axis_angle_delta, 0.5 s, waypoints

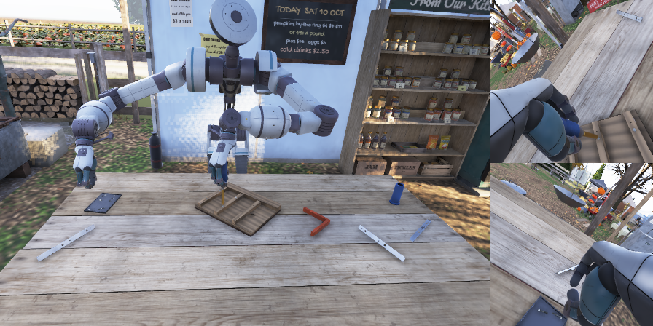R 638 -591 120, 11 6 -99, 99 4 11, 0, tips 24 45 133, 27 72 135, 8 55 93. L 662 -49 167, -3 18 -98, -91 41 10, 21, tips 20 -31 153, 33 -74 154, 9 -72 155. Base. Camera 1712 -74 750, -90 10 -43, 8 100 5

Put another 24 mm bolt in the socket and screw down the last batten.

right position: -0.8 -1.0 -0.1; rotation: -0.21 0.68 -0.71 0.7; thumb: 0.0 0.0 0.0; index: 0.0 0.0 0.0; middle: 0.0 -0.1 0.0
left position: 0.0 0.0 0.1; rotation: 0.79 0.60 0.08 0.1; gripper: 0.7; thumb: 0.3 -2.9 -0.9; index: -0.2 1.5 -0.6; middle: -0.1 1.2 -0.5
base: 0.0 0.0 0.0
